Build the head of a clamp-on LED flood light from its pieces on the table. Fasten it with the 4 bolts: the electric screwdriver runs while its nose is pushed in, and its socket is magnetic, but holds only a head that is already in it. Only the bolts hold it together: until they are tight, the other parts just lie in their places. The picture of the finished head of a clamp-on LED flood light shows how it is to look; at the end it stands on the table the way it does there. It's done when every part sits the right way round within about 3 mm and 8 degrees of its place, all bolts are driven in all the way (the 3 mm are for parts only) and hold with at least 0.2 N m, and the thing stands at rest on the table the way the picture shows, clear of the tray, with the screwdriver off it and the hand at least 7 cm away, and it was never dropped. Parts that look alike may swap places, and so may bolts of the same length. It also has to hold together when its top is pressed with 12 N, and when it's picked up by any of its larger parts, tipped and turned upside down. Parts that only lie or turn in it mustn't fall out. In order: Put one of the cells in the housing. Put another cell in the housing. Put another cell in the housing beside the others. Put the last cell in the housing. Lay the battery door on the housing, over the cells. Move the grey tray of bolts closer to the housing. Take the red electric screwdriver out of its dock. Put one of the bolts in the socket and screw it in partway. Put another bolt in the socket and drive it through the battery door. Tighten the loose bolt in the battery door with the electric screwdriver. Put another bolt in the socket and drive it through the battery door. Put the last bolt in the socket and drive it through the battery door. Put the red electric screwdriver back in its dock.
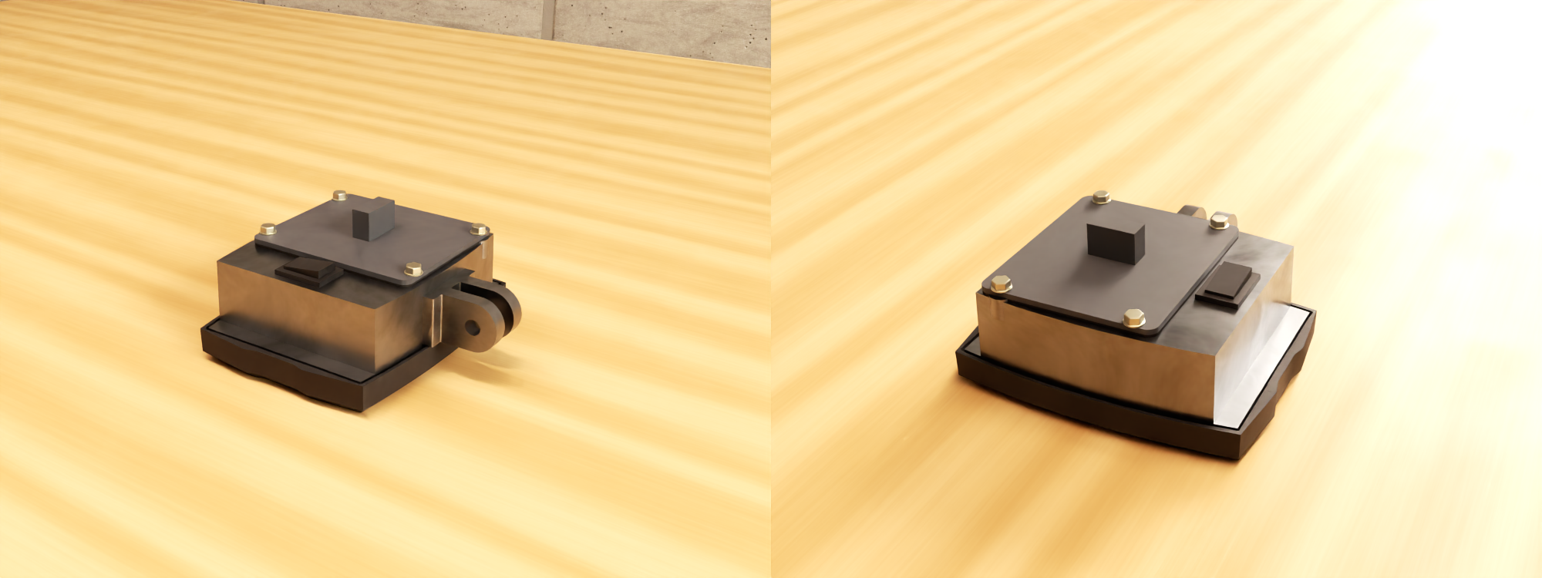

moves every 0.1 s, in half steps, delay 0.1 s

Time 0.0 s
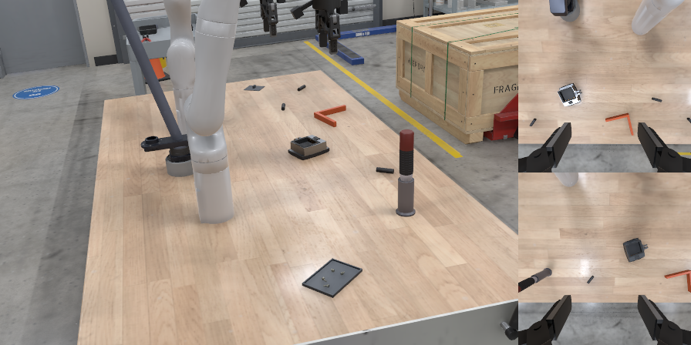C524 R539599656500600500479500598085e483515601 L502601732500600500480500598085e428512760

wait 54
R500500500500502500500
R504502499500506500477
R512514494500518500500
R518530492500534500500
R527556490500552500500e510504519
R535572490500566500500e509504533
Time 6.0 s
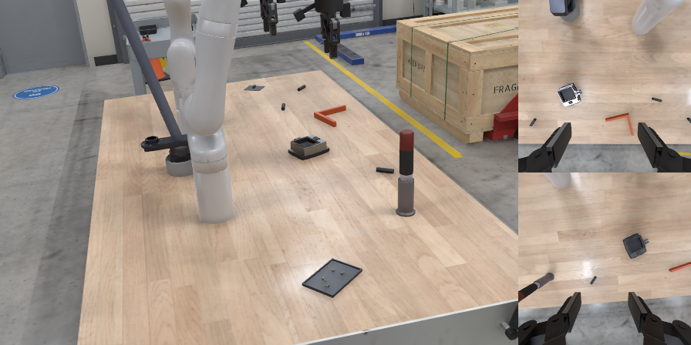C524 R541602655500600500493500600061e484515602 L502601732500600500480500598085e428512760

R536580486500570500500e511506541
R535578483500568498500e508508545
R537578484500568498500e511510552
R538578486500570498500e515514559
R538578488500570498500e524518557
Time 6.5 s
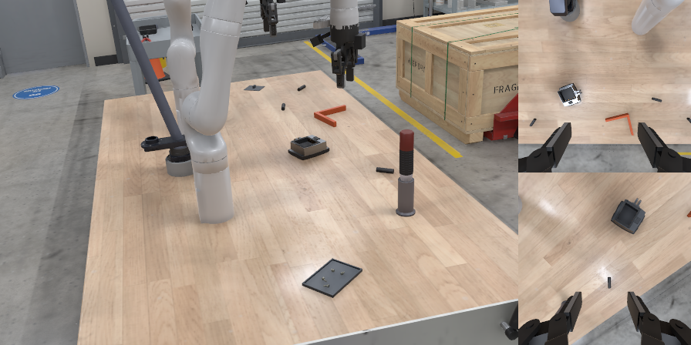C524 R552625651500600499558501581062e489518616 L502601732500600500480500598085e428512760

R538580488500570498500
R540582487500570498500
R540584487500570498500
R542586485502572498500e551536545
R545588484502576498500
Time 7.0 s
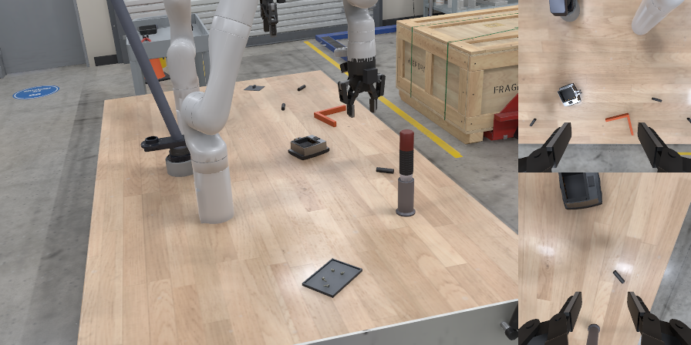C524 R561645648500600499594501535062e498524626 L502601732500600500480500598085e428512760

R543586481500576500500
R542580479500572498500
R537568482500564498500
R527552490500546498500
R519534498500528498500
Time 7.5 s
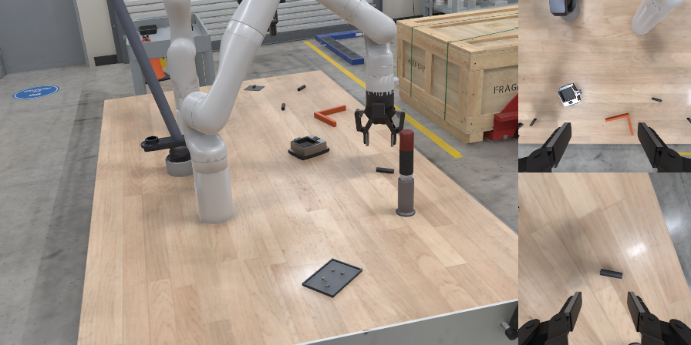C524 R573668643499600500594501465062e515538638 L502601732500600500480500598085e428512760

R510516500500514498500
hold
hold
hold
hold
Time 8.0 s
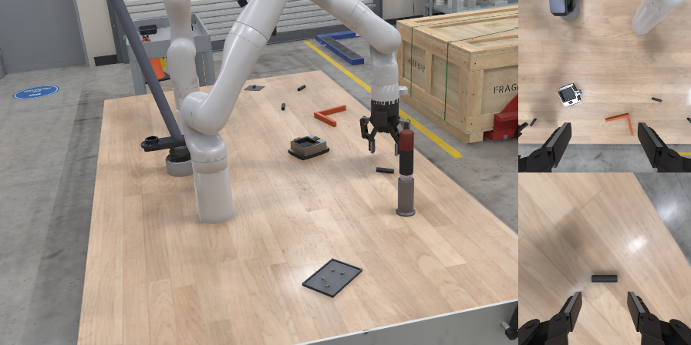C524 R575671643500600500590500456062e516539638 L502601732500600500480500598085e428512760

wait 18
R500504500
R502510502
R501526504
R503538507
R501544504
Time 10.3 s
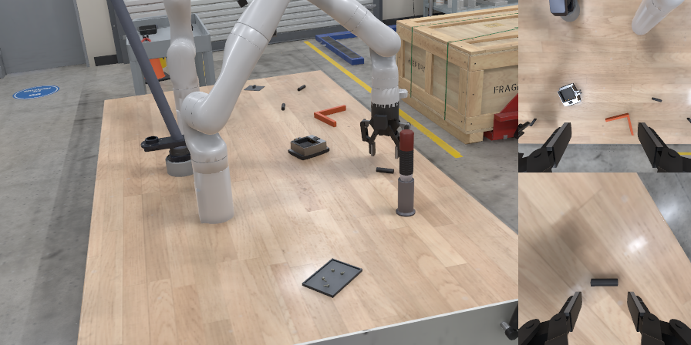C524 R575676644500600500590500456062e518542640 L502601732500600500480500598085e428512760

R502542502
R500532498
R500522500
hold
R500502500
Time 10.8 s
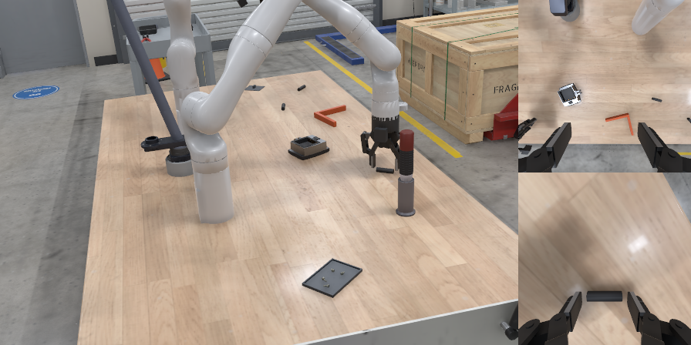C524 R576683644500600500590500456062e522546641 L502601732500600500480500598085e428512760

hold
R500500500500500500483
R500500500
hold
R500502500500500500494
hold
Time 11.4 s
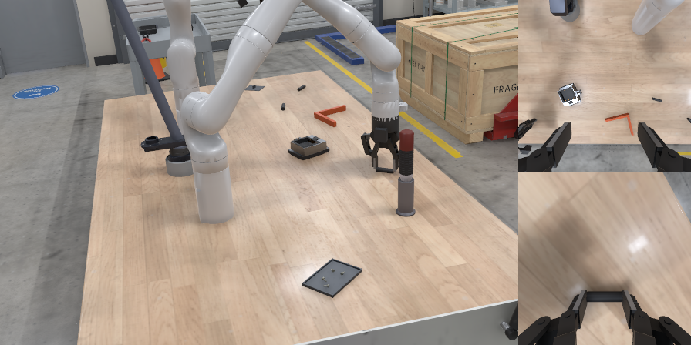C524 R576683644500600500590500456048e522546641 L502601732500600500480500598085e428512760

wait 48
R500500500
R500498500
R498492500
R497480503500498500500
R491466510500494500500
R477454521500486502500
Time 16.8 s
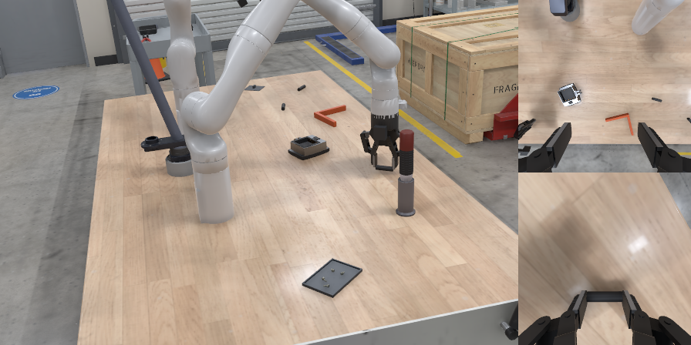C524 R575679645500600500591500458048e520543640 L502601732500600500480500598085e428512760

R458446530497478505500
R448446541497470505500
R440452548497464505500
R434466555498460508500
R429478560498458510500
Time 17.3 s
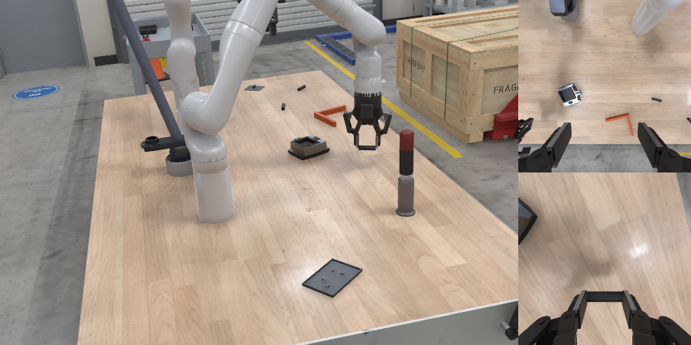C524 R561667656496600498599504486048e507535640 L502601732500600500480500598085e429512760

R424488563498458510500
R422494564498456508500
R420500564500456510500
R418504561500456510500e474500525
R422506562500456510500
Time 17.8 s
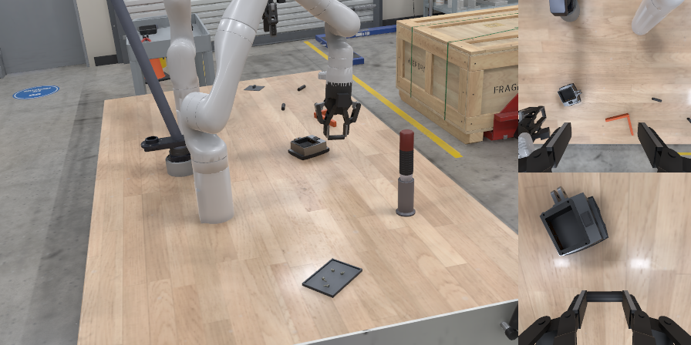C524 R540665673489599494596512526048e500533645 L502601732500600500480500598085e428512760

R425510561502458511500
R437518549502466509500
R452520538503476507500
R472518522501486504500
R489512514502492502500
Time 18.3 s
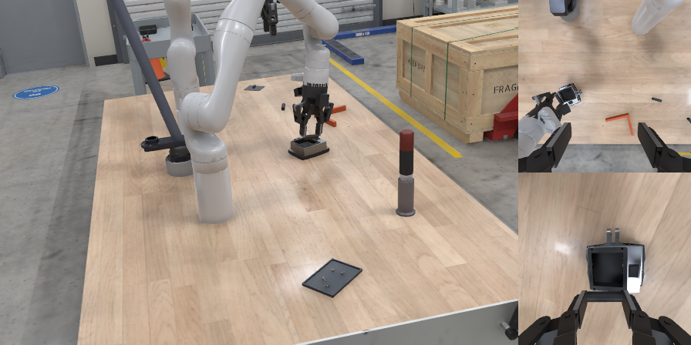C524 R525669684485598491584518551048e497536651 L502601732500600500480500598085e428512760

hold
R500502500
hold
R500500500
hold
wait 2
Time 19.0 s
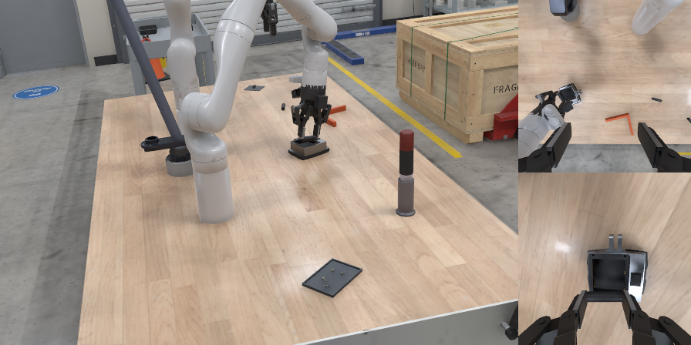C524 R524670685485598491583518553048e498536651 L502601732500600500480500598085e428512760

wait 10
R500502500
R500506500
R500510500
R500512502
R502514502
R502512502
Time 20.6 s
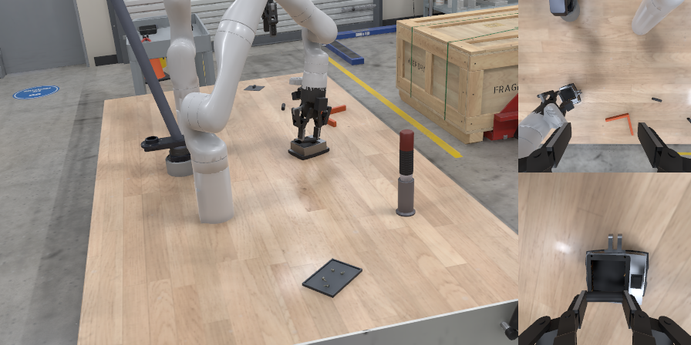C524 R525673685485598491583518552048e499538653 L502601732500600500480500598085e428512760

R502506500
R502502500
R502502500501500496500
R502504500504500493500
R500504502507500489500
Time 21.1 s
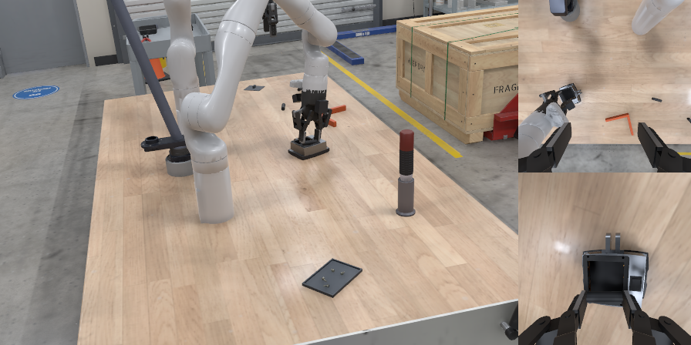C524 R525674685487599492584515553048e498537653 L502601732500600500480500598085e428512760

R500506500507500487500
R502506500507500485500
R502504500509500486500
R502504500509500490500
R502502500503500495500
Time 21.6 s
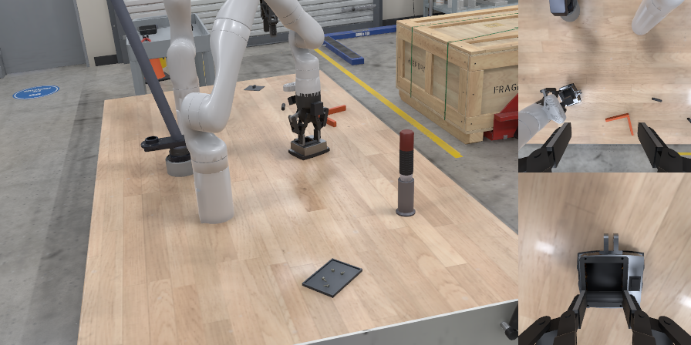C524 R525675685499600500585501553048e493533650 L502601732500600500480500598085e428512760

R502500500
hold
hold
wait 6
R500500500500500500514
R500500500500500500508
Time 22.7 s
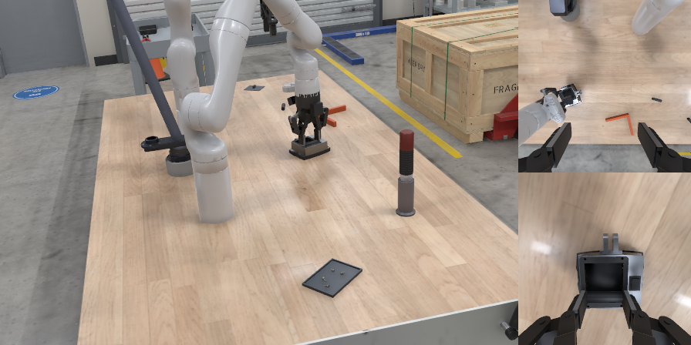C524 R525675685500600500585500553048e493533650 L502601732500600500480500598085e428512760

hold
hold
hold
R500498500
R500496500500500500506
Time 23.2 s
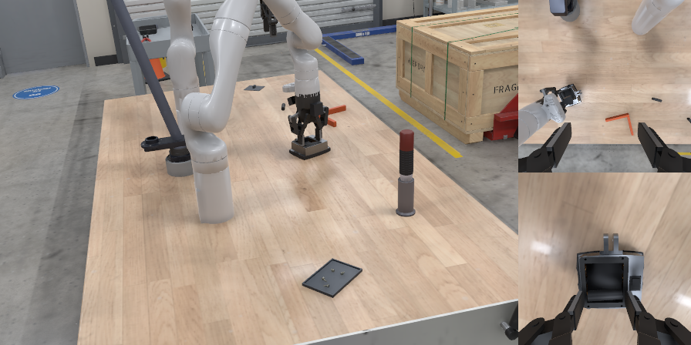C524 R525675685500600500585500553056e493533650 L502601732500600500480500598085e428512760

R502486500
R502478500
R502476502
R498480500e487492495
R498488500
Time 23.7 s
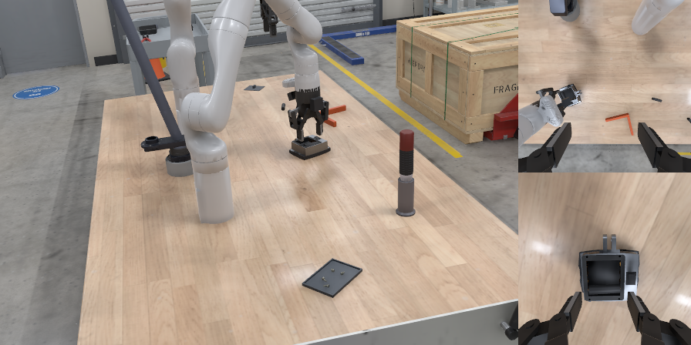C524 R525670686500600500585500553062e490531648 L502601732500600500480500598085e428512760

R500496500
hold
hold
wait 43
R500498498500502500500 L500500500500498500500
R499494496500504500523 L502500502500496500477
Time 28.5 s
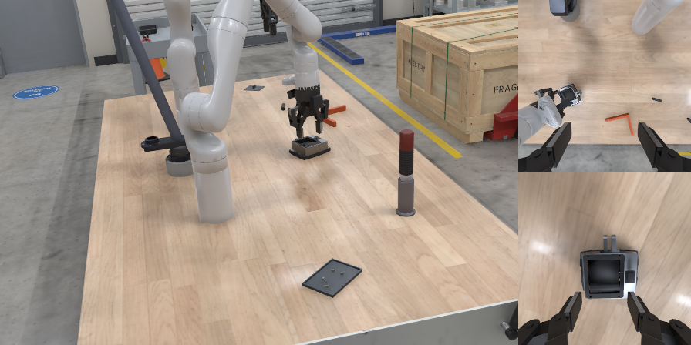C524 R525670685500600500585500553062e490530648 L502601732500600500480500598085e428512760

R500488482500514500500 L503508515500486500500
R500482463500526500500 L504520528500472500500
R504478439500544500500 L502536544500452500500
R504474421500560500500 L504550554500436500500
R502480408500568500500 L504560562500428500500
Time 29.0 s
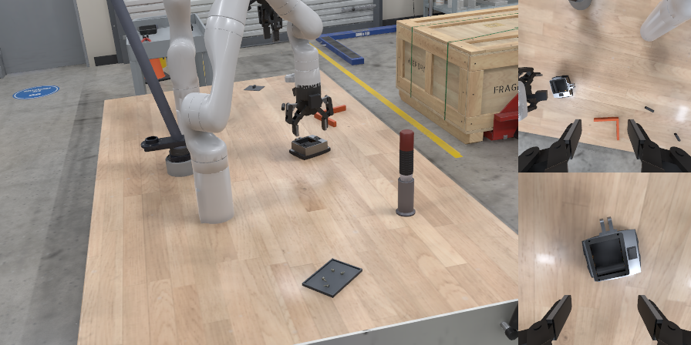C524 R526665673500600500597500523085e486525641 L503608741499600500448500585063e428512760

R501486404500570500500 L504562564500426498500
R499494403500572500500 L506562565500424498500
R497496405500572500500e482484471 L506562565500424500500
R495500405500572500500 L506564565500426500500
R497502405500570500500 L505566567500426498500
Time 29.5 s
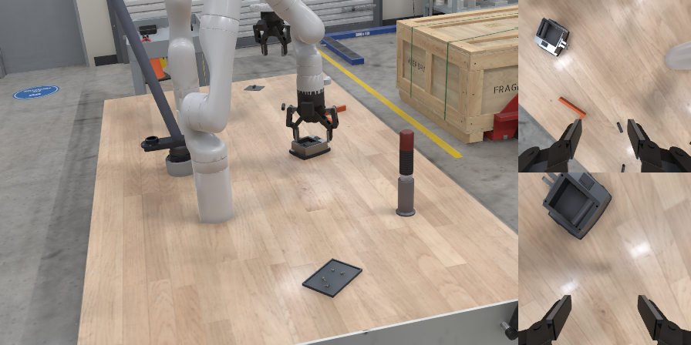C524 R526663650500600500593500464085e482521632 L504624756499600500407499538062e432512761

R497502403498572500500 L504568571500424498500
R497504405498574502500 L506568573500422498500
R497502405500574500500 L507568576500422498500
R498500401500574500500 L504570575500422498500
R496498399498576500500e504496482 L502568572502420498500
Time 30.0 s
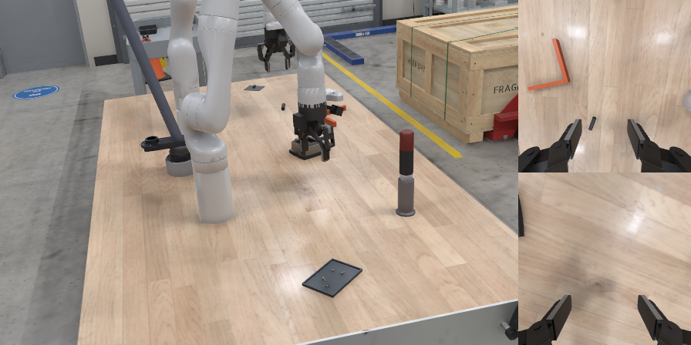C524 R525663621500600501543501410085e482518623 L505644778500600499408499460062e446514765

R496500399498576500500 L505566569502420498500
R496500399498574500500 L508564565500422498500
R502498400498574500500 L512566566500422498500
R502498400500576502500 L512564566500424500500
R500500400500576502500e545512492 L510560564500428500500
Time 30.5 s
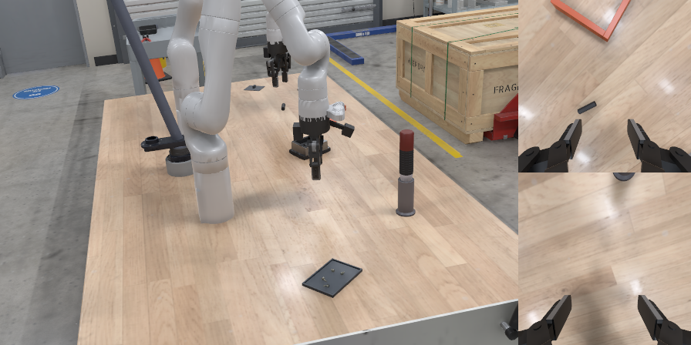C524 R525663597500600501480501402085e485517619 L506661793500600499453499412062e460519771

R498502399498574500500 L506548555502440498500
R496500399498574500500 L502536537502458498500
R498498399500576502500 L501520521500476498500
R502496402500576502500 L500508510
R502498402498574500500e570530479
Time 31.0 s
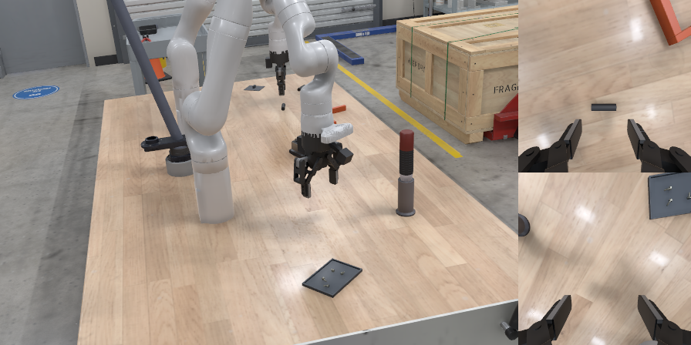C524 R524663567500600501417500444085e502523613 L507671804500600499493499400062e473525777

R498500401498574500500
R498500399500574500500
R499498397500574500500
R499504397500574500500
R499516397500574500500
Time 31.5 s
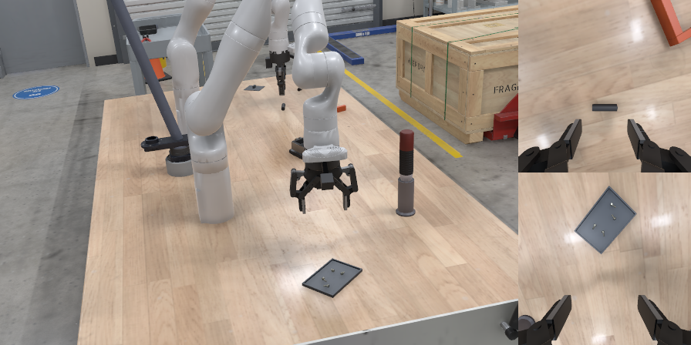C524 R524663540500600500401500511085e521533601 L507671804500600499492499400062e473525777

R501526404500570500500
R503530415500564500500e564564435
R503528431500552500500
R502524447498538498500
R501516469498522498500
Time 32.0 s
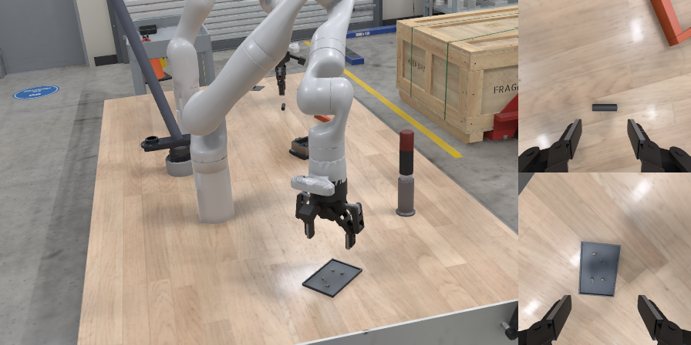C524 R524670519500600500421499561085e536548585 L507670804500600499492499400062e473525777

R499506487
R500500498
hold
hold
hold
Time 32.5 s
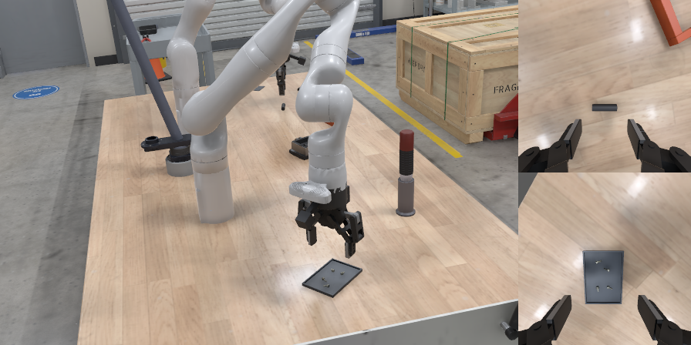C524 R524671518500600500423500564085e537549583 L507670804500600499492499400062e473525777

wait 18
L500502500
L500508500
L500520500
L500536502
L500548502
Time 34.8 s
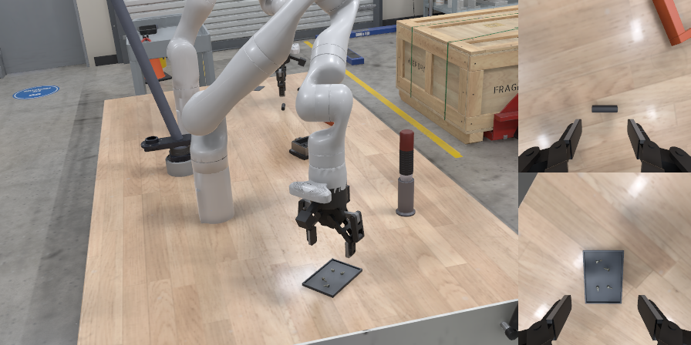C524 R524671518500600500423500563085e537549584 L507673804500600499492499400062e476527779

L500550500
L500540500
L500528502
L500514500
hold
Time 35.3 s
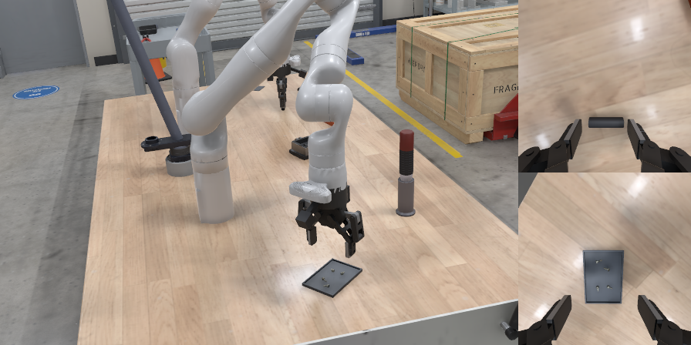C524 R524671518500600500423500563085e537549584 L507684804500600499492499400062e482533783

L500500500
L500500500500500500483
hold
hold
hold
L498500500500500500492
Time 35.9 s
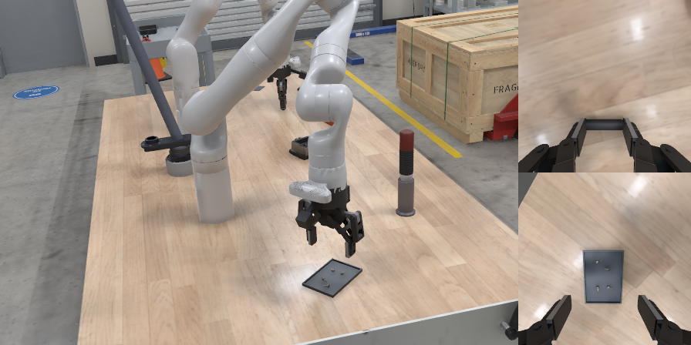C524 R524671518500600500423500563085e537549584 L507684804500600499492500400050e482533783

hold
hold
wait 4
L500500500500500500504
hold
hold
